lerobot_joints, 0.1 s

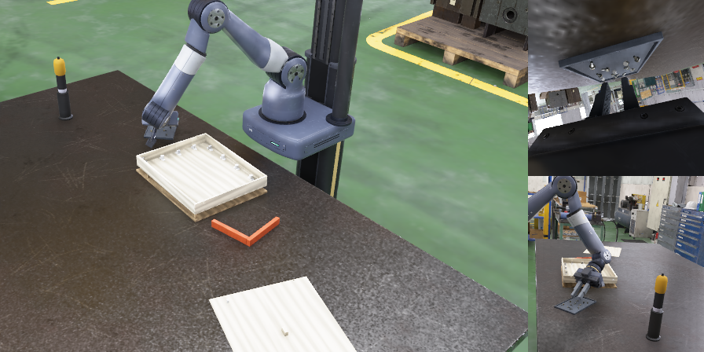R joints 11 58 86 -48 79 -31, 394 -230 35, -55 -64 -54, 76 -65 0, 20. Torso joints 430. Base. Camera 1514 1369 1062, -60 -59 -54, -73 68 5
{"j1.pos": 10.9, "j2.pos": 57.6, "j3.pos": 86.4, "j4.pos": -47.8, "j5.pos": 79.1, "j6.pos": -31.4, "grip.pos": 19, "t1.pos": 430.0, "forward.pos": 0.0, "left.pos": 0.0, "turn_left.pos": 0.0}

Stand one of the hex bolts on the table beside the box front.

{"j1.pos": 11.1, "j2.pos": 57.8, "j3.pos": 86.3, "j4.pos": -48.0, "j5.pos": 79.0, "j6.pos": -31.4, "grip.pos": 9, "t1.pos": 430.0, "forward.pos": 0.0, "left.pos": 0.2, "turn_left.pos": 0.0}
